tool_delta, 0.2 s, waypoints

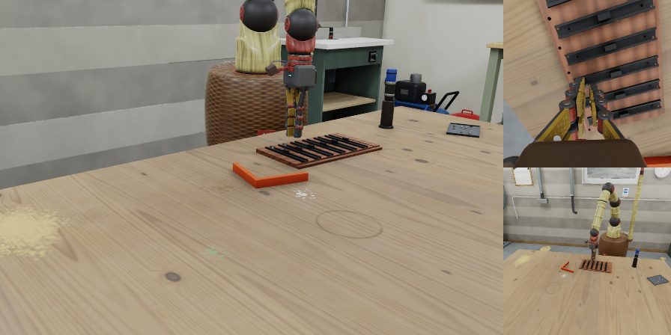R 127 336 1327, -1 100 -2, 39 -1 -92, 7. Base. Camera 389, 0 32 95, 100 -2 0

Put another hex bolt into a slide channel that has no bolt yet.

R501498508500502500499 B500500500
